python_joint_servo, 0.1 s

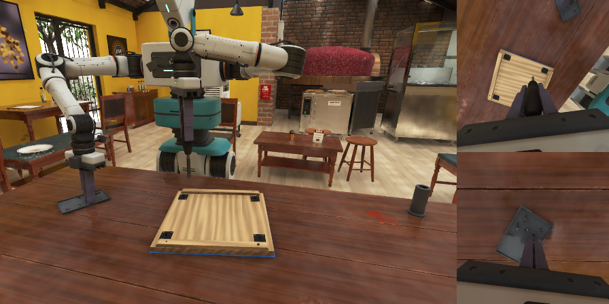R joints 90 37 -125 99 -101 55 -105, 450 -205 16, 7 -1 -100, 14 99 0, 2. L joints 91 40 -80 112 -85 99 23, 407 148 255, 0 0 -100, -77 -64 0, 30. Torso joints 389. Base. Camera 1078 443 440, -92 -23 -31, -24 97 1
right.servo_j([1.578, 0.646, -2.179, 1.734, -1.755, 0.958, -1.837])
right.gripper.move(0.002)
left.servo_j([1.593, 0.698, -1.401, 1.959, -1.481, 1.736, 0.394])
left.gripper.move(0.030)
torso.move(0.389)
base.move(0.000, 0.000, 0.000)

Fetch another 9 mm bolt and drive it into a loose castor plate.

right.servo_j([1.576, 0.645, -2.180, 1.732, -1.756, 0.956, -1.838])
right.gripper.move(0.009)
left.servo_j([1.595, 0.696, -1.400, 1.958, -1.479, 1.738, 0.395])
left.gripper.move(0.000)
